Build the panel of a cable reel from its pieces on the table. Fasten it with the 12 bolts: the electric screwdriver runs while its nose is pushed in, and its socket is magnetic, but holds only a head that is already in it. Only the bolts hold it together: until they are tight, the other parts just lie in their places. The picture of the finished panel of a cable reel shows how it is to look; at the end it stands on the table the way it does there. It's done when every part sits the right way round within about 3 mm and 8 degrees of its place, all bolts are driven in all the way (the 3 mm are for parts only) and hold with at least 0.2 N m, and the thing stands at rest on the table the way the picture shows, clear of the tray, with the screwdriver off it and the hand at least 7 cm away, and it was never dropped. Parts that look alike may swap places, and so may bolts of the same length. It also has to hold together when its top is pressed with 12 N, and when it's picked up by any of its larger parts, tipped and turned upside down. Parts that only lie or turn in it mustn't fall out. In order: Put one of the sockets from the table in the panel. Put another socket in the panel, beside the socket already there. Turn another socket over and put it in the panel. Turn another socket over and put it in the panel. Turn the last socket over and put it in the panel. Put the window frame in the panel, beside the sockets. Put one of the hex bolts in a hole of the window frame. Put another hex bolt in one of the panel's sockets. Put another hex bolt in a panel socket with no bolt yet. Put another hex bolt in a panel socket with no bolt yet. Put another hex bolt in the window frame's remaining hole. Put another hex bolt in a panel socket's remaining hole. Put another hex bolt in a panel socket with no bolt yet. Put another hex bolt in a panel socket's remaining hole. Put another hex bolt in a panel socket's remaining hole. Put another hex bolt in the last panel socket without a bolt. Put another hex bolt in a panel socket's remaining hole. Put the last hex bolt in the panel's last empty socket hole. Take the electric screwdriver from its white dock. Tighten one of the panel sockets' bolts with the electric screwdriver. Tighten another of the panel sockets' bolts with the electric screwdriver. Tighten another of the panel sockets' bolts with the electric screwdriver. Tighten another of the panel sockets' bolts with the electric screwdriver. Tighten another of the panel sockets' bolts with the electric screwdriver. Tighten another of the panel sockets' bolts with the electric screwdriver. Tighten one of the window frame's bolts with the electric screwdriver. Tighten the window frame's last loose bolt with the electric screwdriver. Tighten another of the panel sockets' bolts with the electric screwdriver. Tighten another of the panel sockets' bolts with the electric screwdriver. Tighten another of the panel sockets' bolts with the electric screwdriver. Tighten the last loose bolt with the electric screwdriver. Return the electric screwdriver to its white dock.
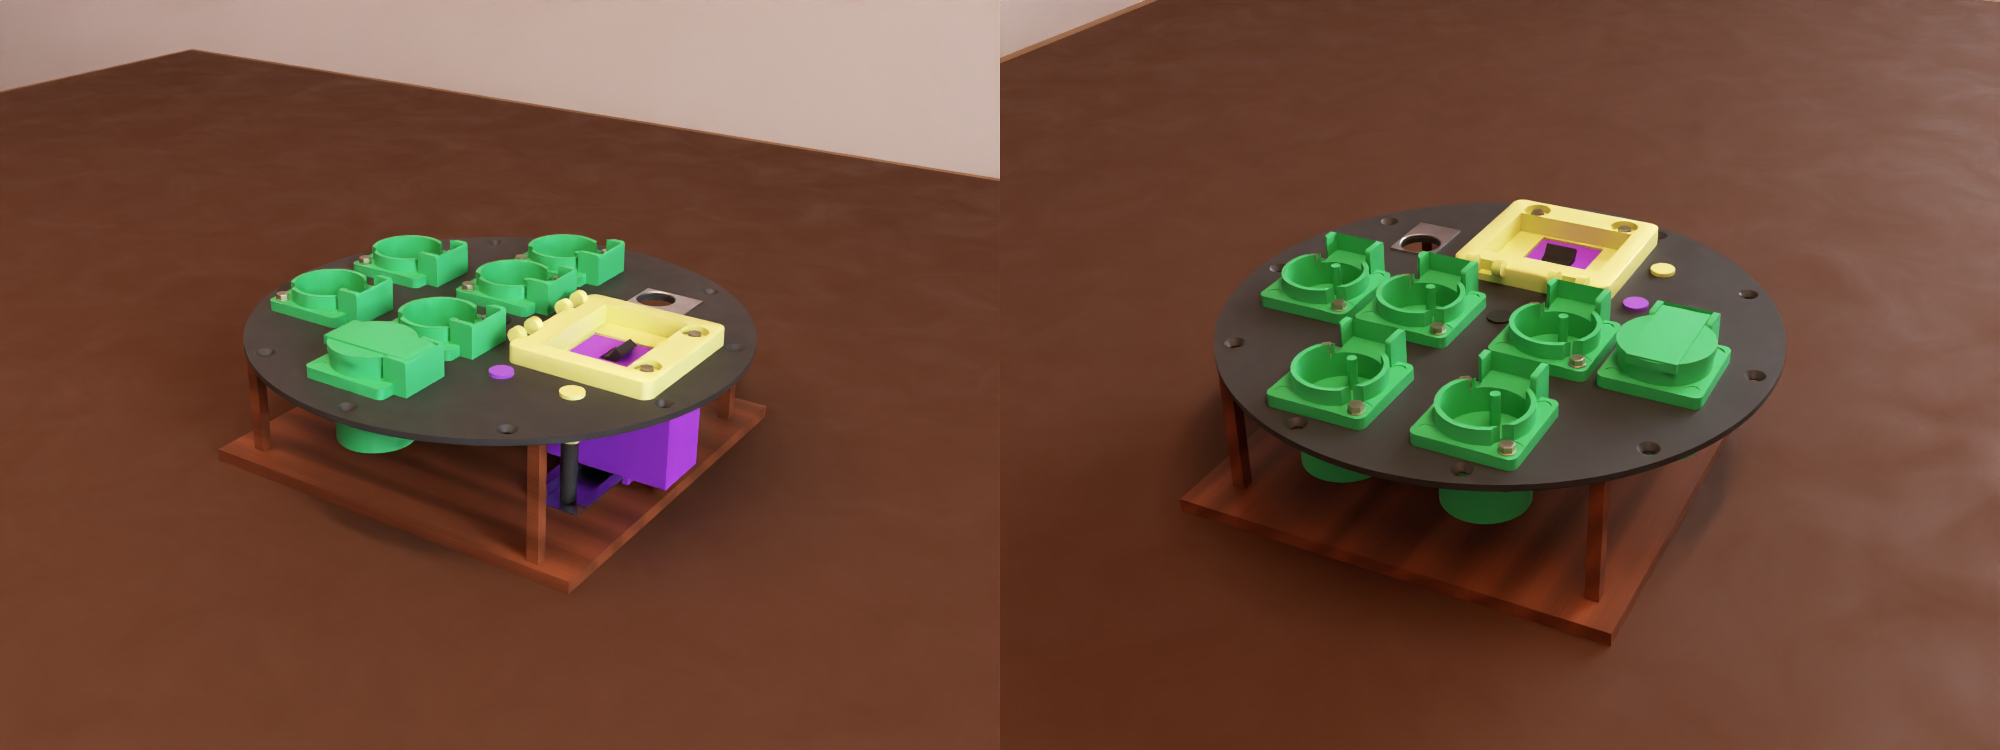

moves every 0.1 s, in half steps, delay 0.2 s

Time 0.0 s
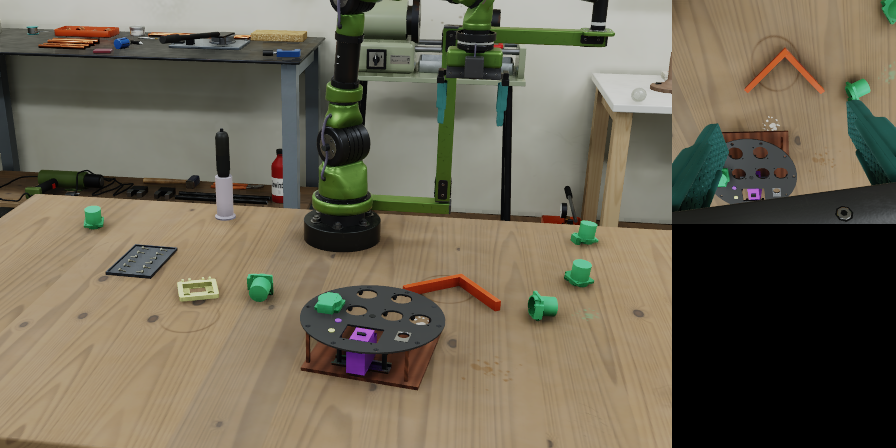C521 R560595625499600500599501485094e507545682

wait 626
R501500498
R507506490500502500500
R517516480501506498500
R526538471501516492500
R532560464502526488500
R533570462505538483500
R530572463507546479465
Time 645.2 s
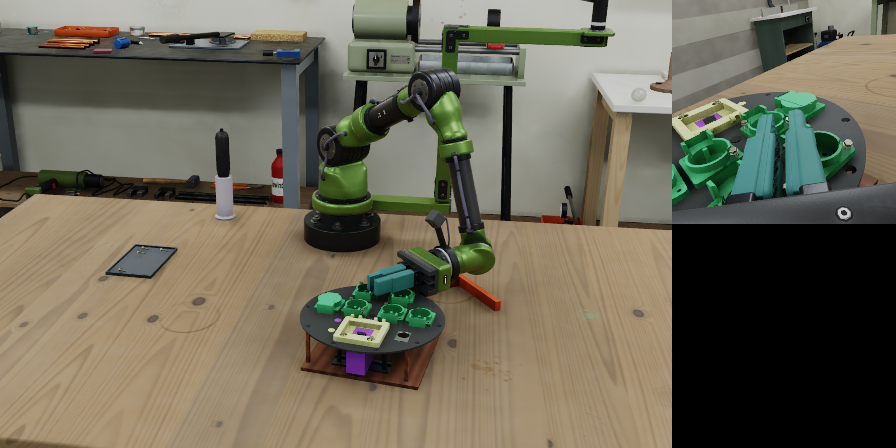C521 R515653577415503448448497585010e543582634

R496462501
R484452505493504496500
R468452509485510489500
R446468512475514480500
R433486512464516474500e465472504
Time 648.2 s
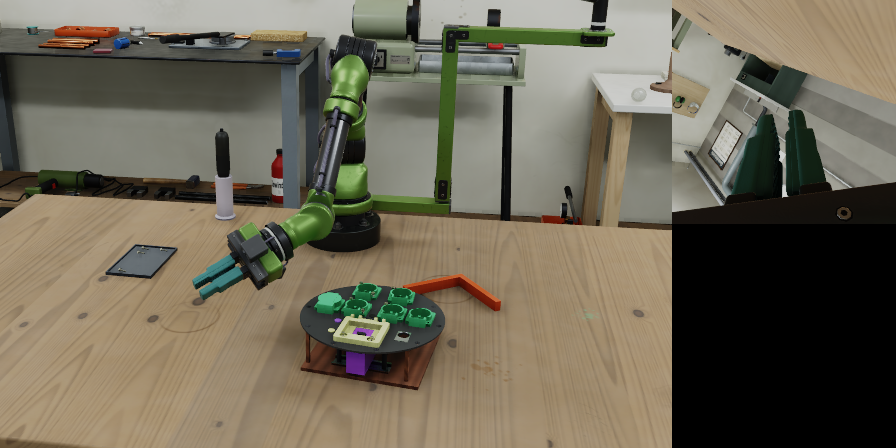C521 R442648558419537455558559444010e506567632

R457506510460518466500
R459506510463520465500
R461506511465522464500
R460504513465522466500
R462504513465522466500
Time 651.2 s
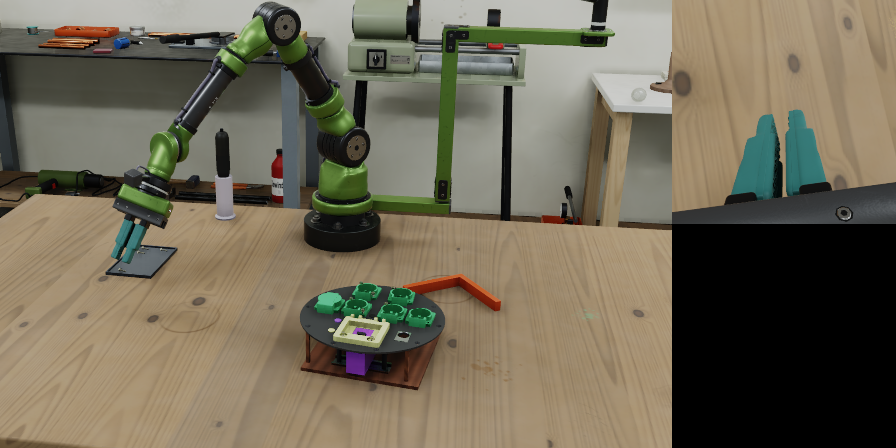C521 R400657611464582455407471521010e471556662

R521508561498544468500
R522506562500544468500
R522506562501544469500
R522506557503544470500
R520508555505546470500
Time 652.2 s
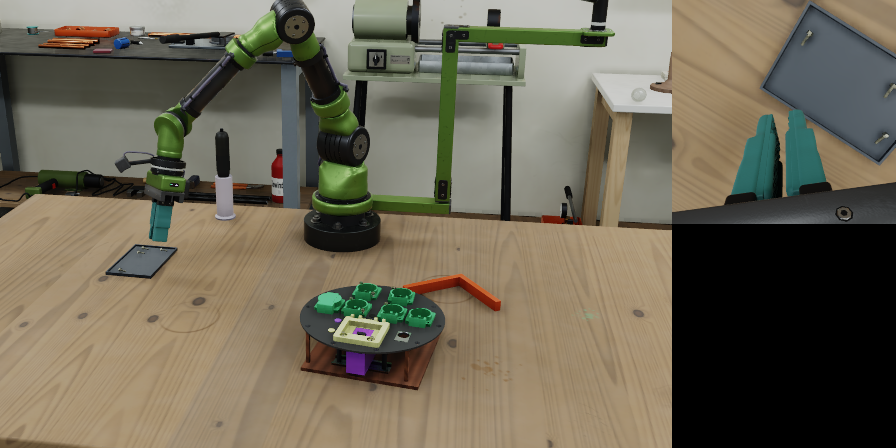C521 R411660643486597478453513587010e478554659

R497514549518548483500
R489520549521546486500
R483524547521544488500
R482528543518536489500
R483532534513526492500
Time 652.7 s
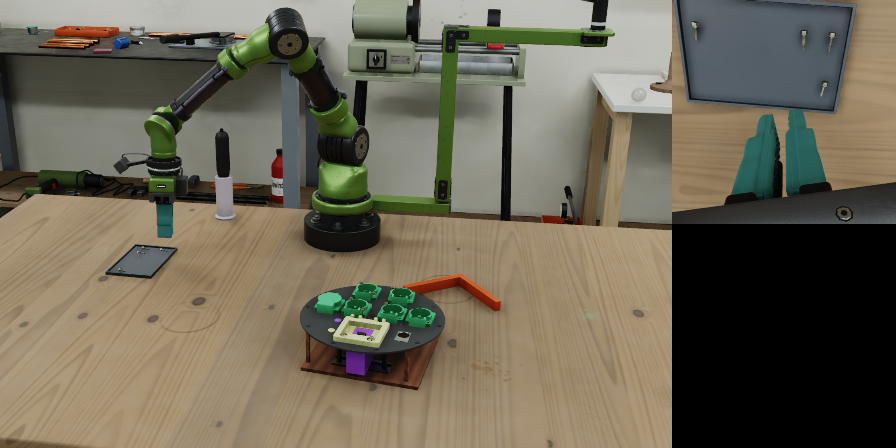C521 R411664657497600498498502600010e475560649

R487532521508516494500
R494526511506508495500
R499514504
hold
hold
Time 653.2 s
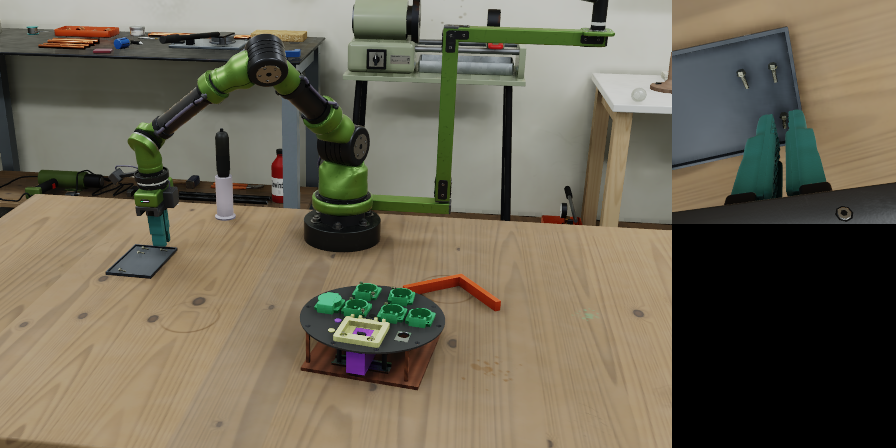C521 R408671665505599509520490598010e466571641

hold
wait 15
R497500501
R491500503
R484502503
R487506502500498500500
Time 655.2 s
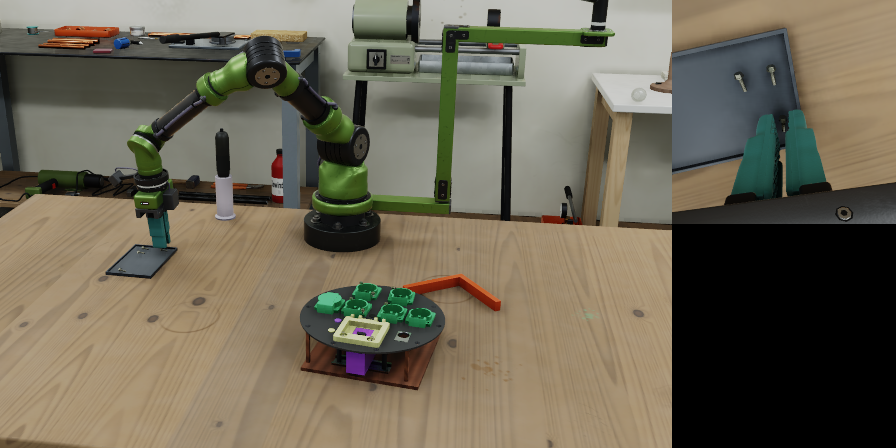C521 R408672665505599509520490598010e466571641

R491508501
R496508501
R498508499
R500506500
R500504500
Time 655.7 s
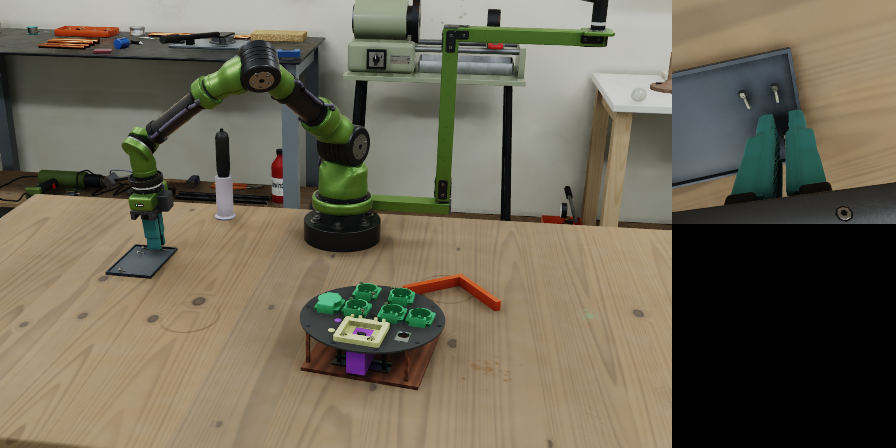C521 R405673666505599509519490598010e463573641

hold
hold
R499500497
R498500493
R499500491e499498502
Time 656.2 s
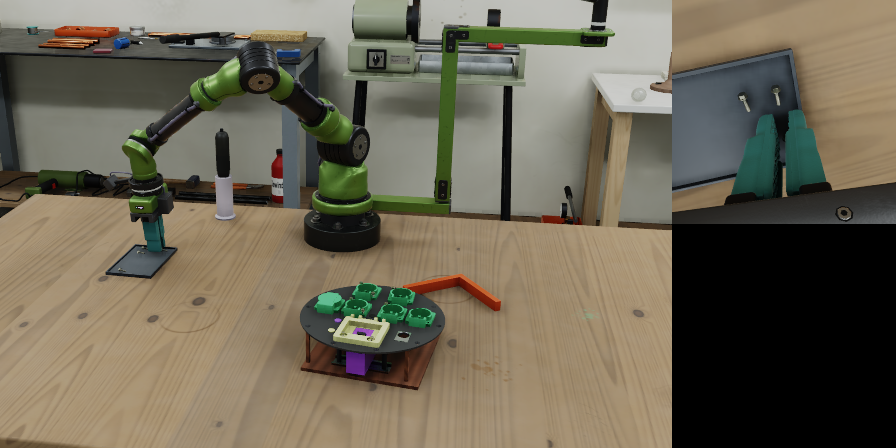C521 R405674666505599509519490598010e463573641

R498500493
R499494497
R503490499498500499500
R506488500494500500500
R510490501491500503500
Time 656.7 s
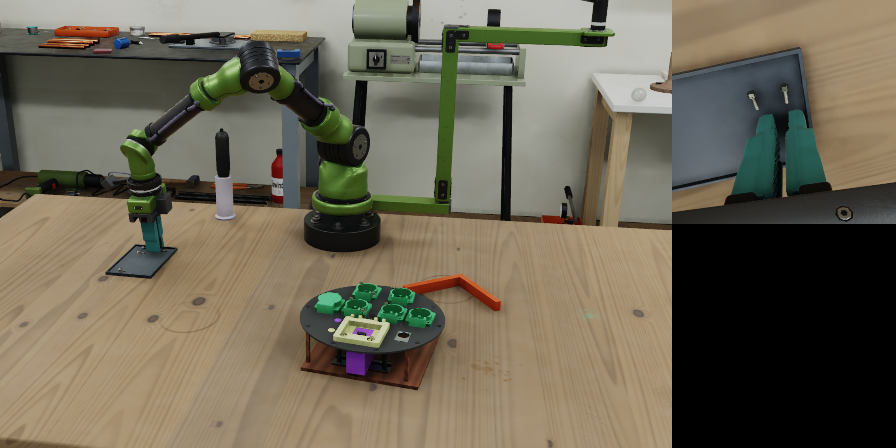C521 R404674664505599509519490598010e463573641

R517492499486500504500
R519496500487500502500
R513498500
hold
hold
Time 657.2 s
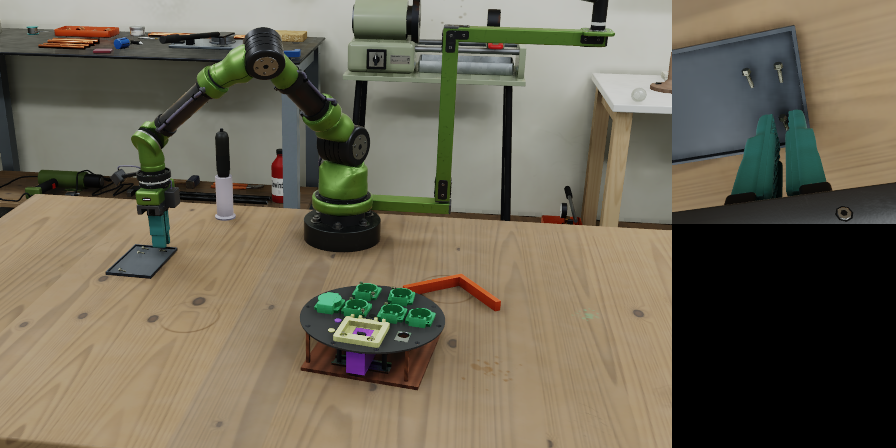C521 R408672664503600500519500598010e465568646

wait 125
R491502501500496500500
R480506504500490500500
R478510503500488500500
R485512501500488500500
R492510499
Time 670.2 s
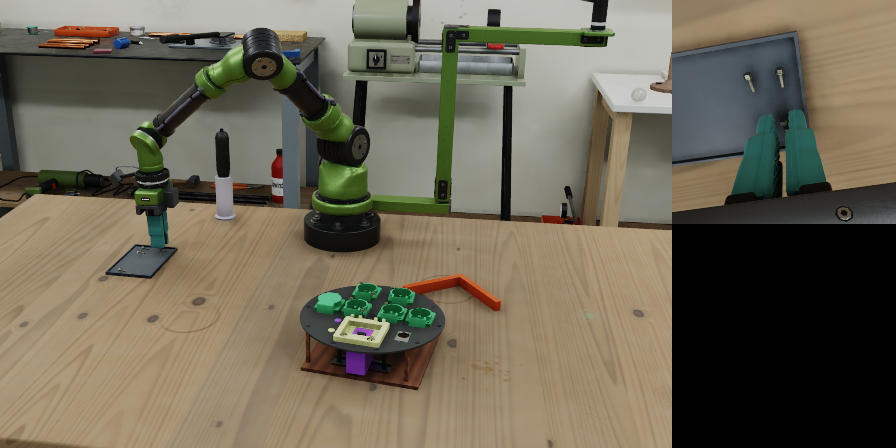C521 R406672664503600500516500599010e464568646

R496510501500496500500
R498508499
R499506497
hold
hold
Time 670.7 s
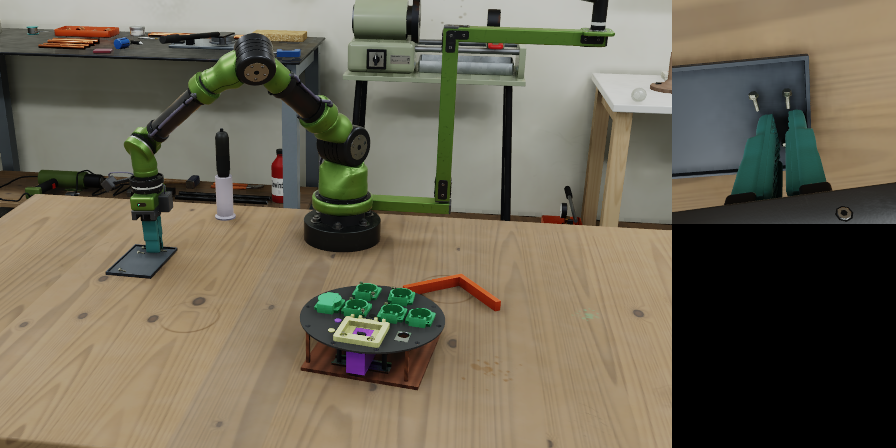C521 R404675665504600500509500600010e461571646

R500500500499500502497
hold
R502500501500500500504
hold
R500500500500500500508
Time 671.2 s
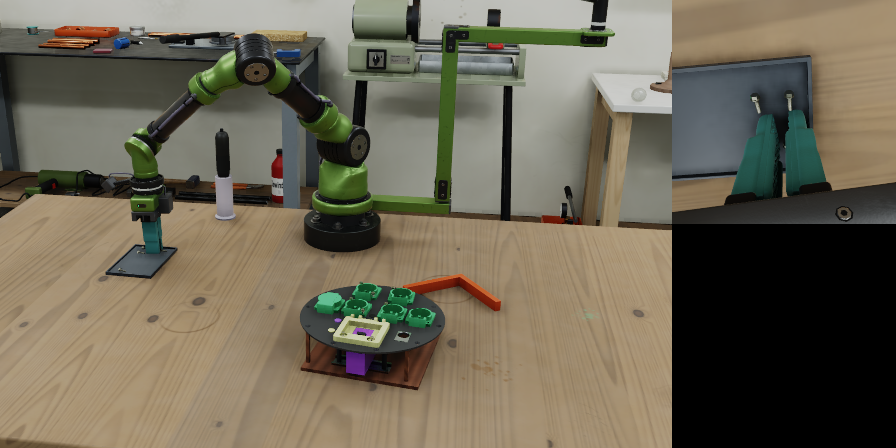C521 R404675664503600500509500600010e461571646

hold
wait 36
R501494498
R506478495
R513462485499496497500
R526456464499490496500
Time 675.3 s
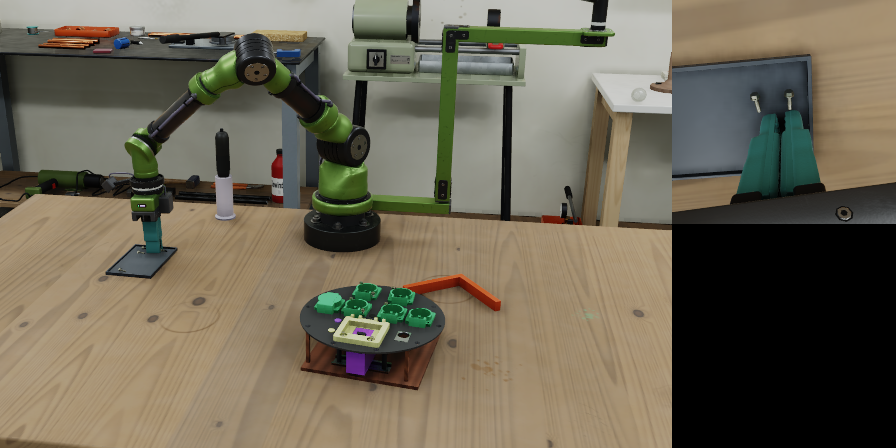C521 R404675664503600500509500600006e461570646

R537458443502482494500
R550468428501470490500
R556478423500460485500
R552486428499454483500
R548490433497452482500
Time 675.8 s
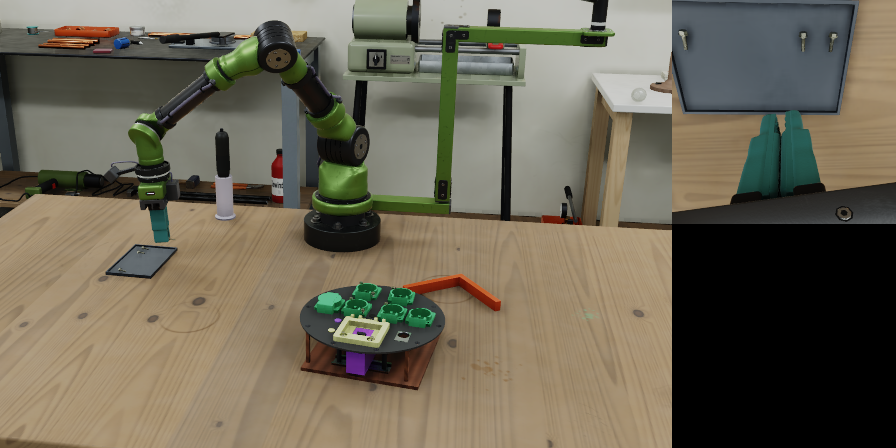C521 R412665653507600501495500600006e472564646

R545492439495450482500
R544494441493450481500
R547496439493450481500
R548496440491450481500
R550494442490452478500
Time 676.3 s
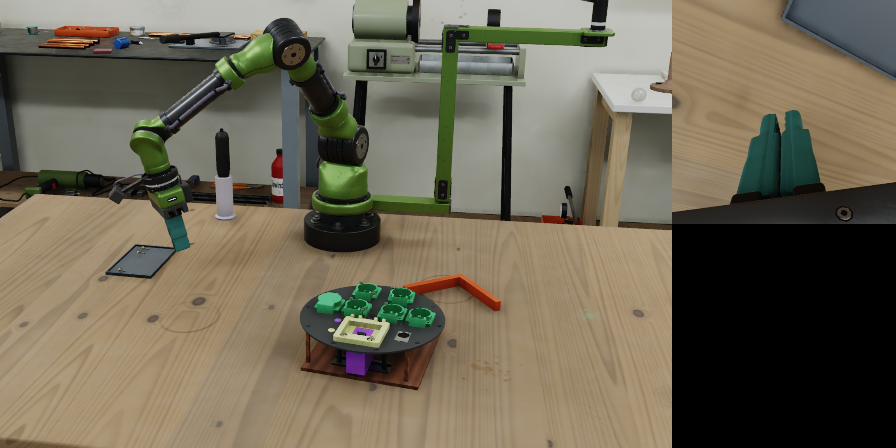C521 R425662635522597505452507588006e476563644

R549494444488452477500
R549492444486452479500
R549492444486454479500
R550490447484454478500
R554488448482456478500
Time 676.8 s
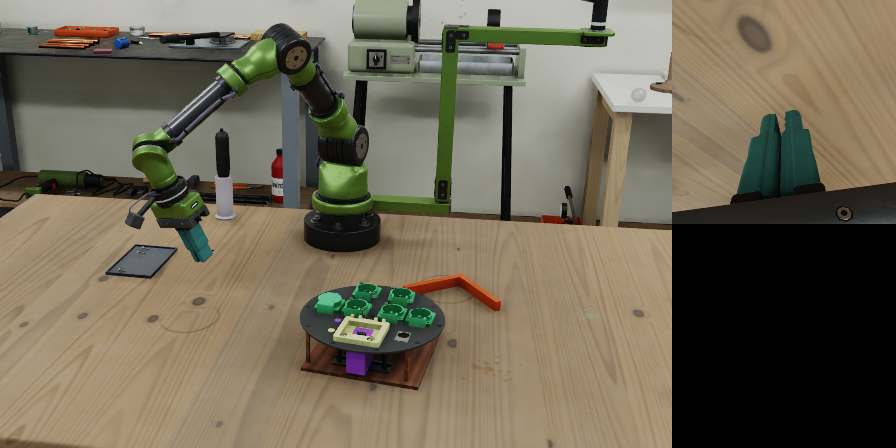C521 R438660619538592510421526556006e476565642

R554488448480456477500e490508497
R554488448480456477500
R556488450478458476500
R555490452476458476500
R555488452474458475500
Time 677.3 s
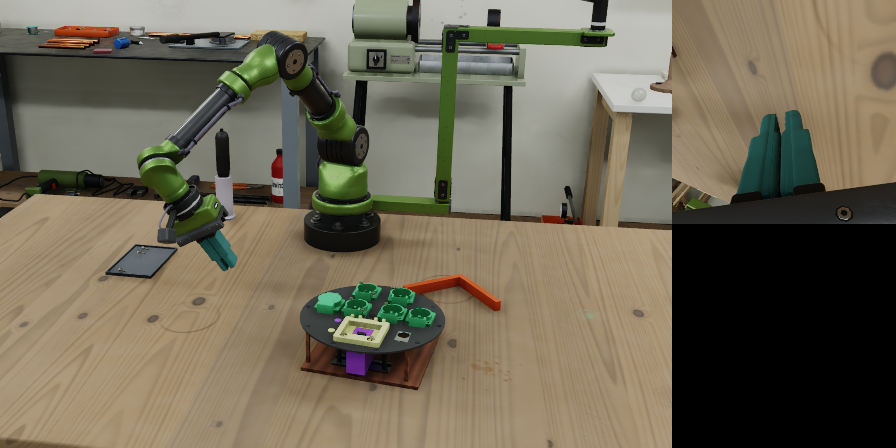C521 R453657605551585514414550513006e474568639

R557488453474460475500
R558488455474462475500
R560488456472462474500
R559488460471464474500
R558488462469466473500
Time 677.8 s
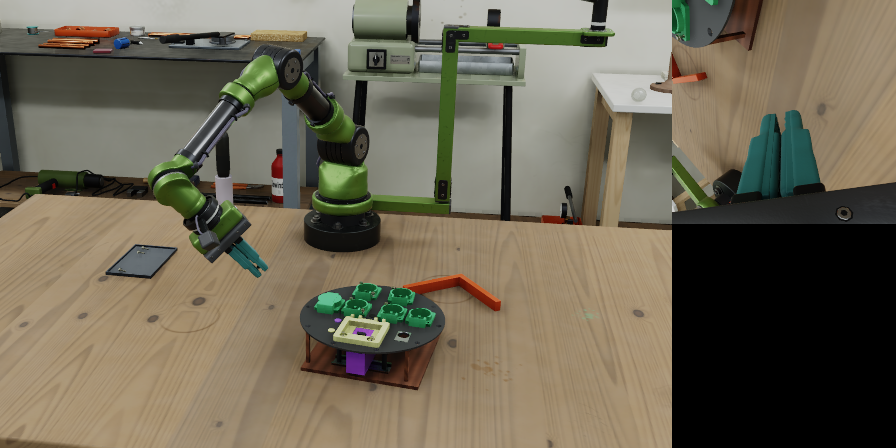C521 R468654592564575518431566469006e472572636

R558488464469466473500
R558486464467466473500
R559484466467468473500
R559484466465470472500
R560486469465472472500
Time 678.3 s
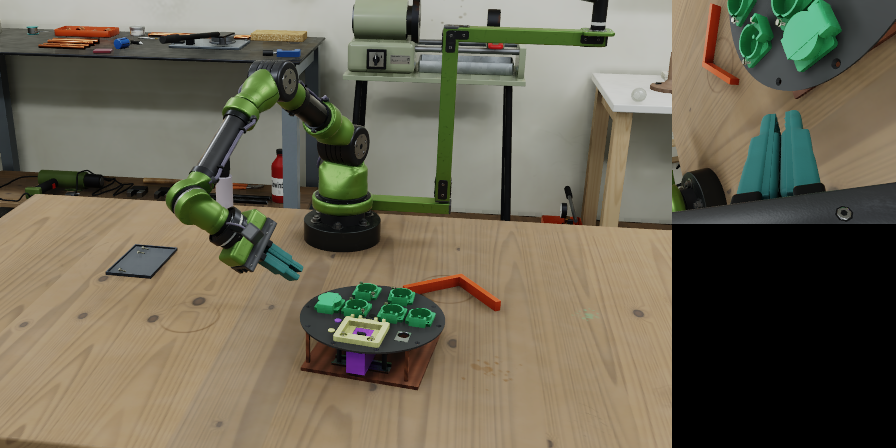C521 R484650581575563522465564431006e470578632

R560488471465472472500
R558490470463474471500
R558490468461476471500
R563488467461478471500
R568488465463480471500
